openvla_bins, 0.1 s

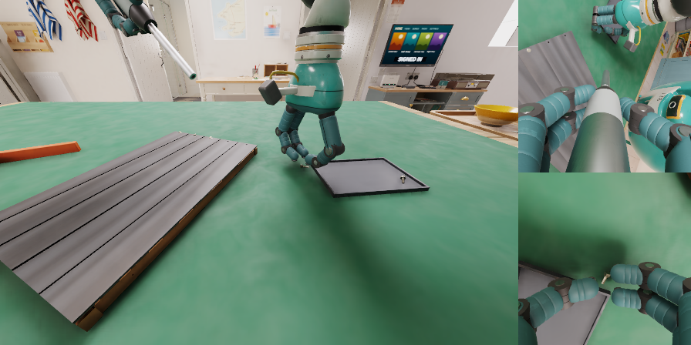R 79 -19 304, 2 85 52, -50 -44 74, 10, tips 0 -14 129, 12 13 131, -12 13 131. L -166 -220 232, 64 77 7, 40 -25 -88, 18, tips 0 20 145, 12 -16 146, -12 -15 145. Base. Camera 163, 0 -84 -54

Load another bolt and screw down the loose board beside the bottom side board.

128 129 129 128 128 128 20 128 128 128 128 128 128 128 128 128 128 128 128 128 128 128 7 128 128 128 128 128 128 128 128 128 128 128 128
